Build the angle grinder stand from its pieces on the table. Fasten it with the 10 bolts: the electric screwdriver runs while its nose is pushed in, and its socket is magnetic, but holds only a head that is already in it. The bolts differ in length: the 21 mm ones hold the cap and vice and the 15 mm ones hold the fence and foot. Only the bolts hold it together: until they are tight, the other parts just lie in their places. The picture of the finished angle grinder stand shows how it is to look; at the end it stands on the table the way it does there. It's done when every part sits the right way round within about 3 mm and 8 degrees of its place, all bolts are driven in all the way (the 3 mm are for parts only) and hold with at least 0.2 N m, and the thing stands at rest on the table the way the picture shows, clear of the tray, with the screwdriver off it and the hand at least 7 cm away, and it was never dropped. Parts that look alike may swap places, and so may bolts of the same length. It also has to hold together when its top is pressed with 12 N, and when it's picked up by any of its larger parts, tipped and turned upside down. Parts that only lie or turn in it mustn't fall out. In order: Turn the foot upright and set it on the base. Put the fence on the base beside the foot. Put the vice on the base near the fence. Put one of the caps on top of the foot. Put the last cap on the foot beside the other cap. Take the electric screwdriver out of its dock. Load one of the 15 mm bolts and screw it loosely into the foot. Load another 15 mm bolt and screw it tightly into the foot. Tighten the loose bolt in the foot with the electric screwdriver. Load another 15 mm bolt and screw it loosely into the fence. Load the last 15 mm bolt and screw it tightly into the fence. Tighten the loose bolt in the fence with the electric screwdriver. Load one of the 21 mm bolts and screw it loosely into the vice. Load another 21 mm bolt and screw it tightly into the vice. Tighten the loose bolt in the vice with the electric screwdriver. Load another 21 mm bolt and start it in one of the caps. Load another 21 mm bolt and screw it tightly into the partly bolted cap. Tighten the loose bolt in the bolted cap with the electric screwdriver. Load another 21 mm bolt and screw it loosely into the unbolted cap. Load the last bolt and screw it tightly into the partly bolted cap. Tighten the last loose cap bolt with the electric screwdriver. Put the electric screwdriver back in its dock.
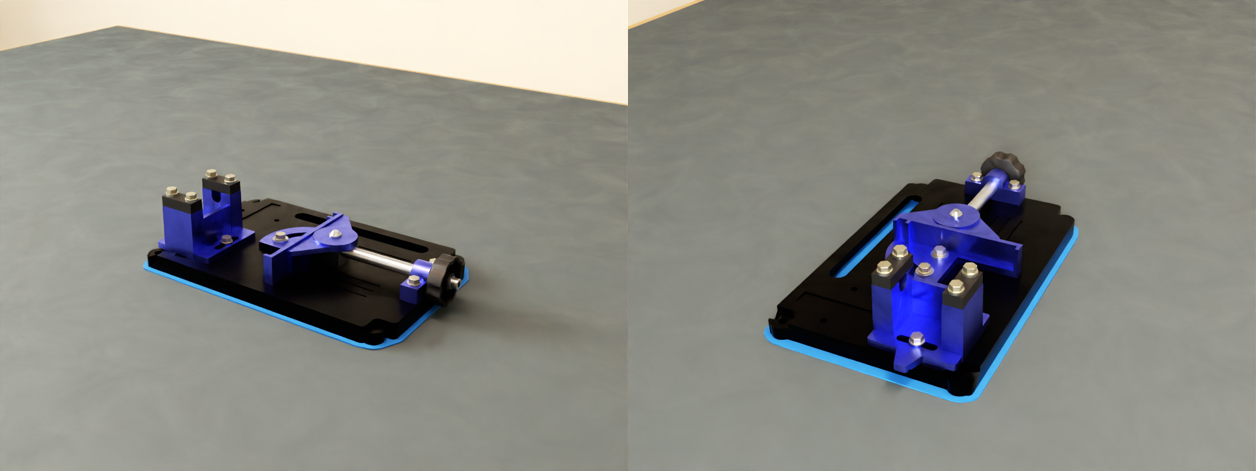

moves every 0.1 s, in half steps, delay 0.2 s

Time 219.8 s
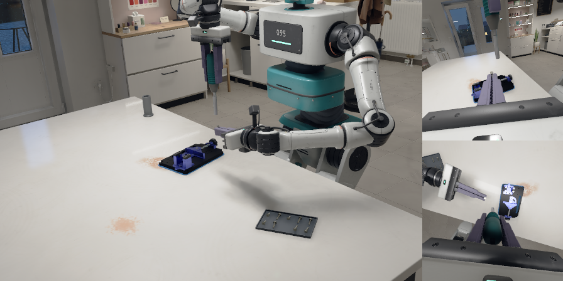C522 R495604609501600501426500568035e479550680 L499637599452518586587501549003e606624548

R497496484
hold
hold
hold
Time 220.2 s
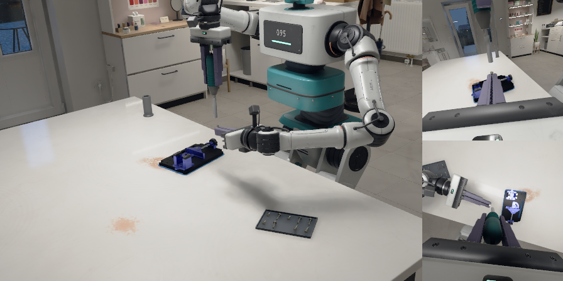C522 R495603601501600501426500568035e482550673 L499637599452518586587501549003e606624548

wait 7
R502498499
R507504490
R510514484
R509520485
R505518491
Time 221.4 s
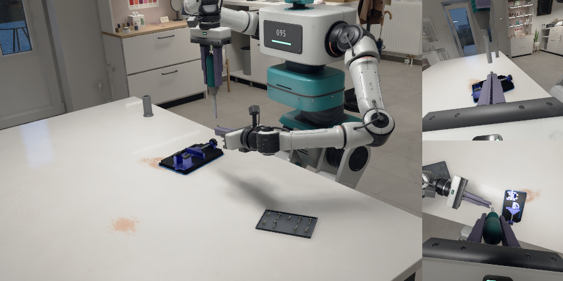C522 R495604600501600500426500568035e483550673 L499637599452518586587501548003e606624548

R501512497 L500500500
R500508500
R500506500
hold
